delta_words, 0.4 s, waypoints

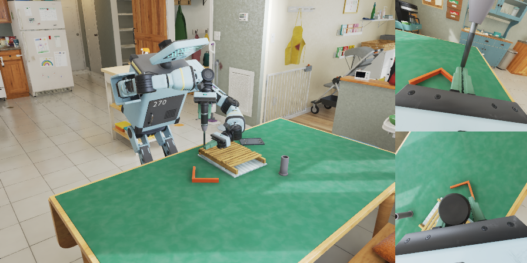R 32 508 1460, -5 86 -50, -99 1 12, 36. L 42 679 1469, -80 15 -58, -58 1 81, 2. Base. Camera 804, 0 37 93, 100 0 0

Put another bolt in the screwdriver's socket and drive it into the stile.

R up 1 away 1 cw 2 close 10 L down 1 away 1 tipaway 0 close 2 B500500500
